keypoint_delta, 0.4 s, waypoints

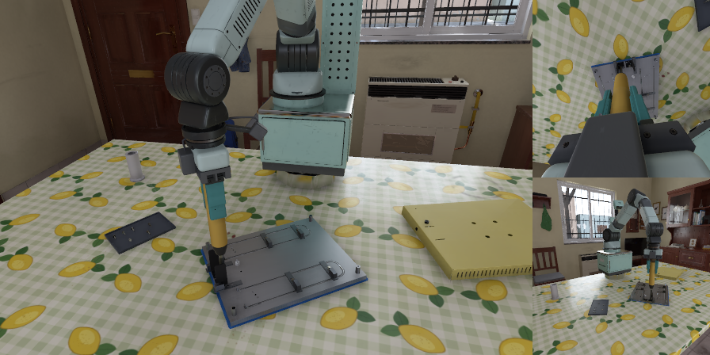R -104 330 525, 1 100 0, -37 0 93, 31. Camera 1282, -2 46 89, 100 4 0

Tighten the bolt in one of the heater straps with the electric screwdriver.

R500504501489500528512500470
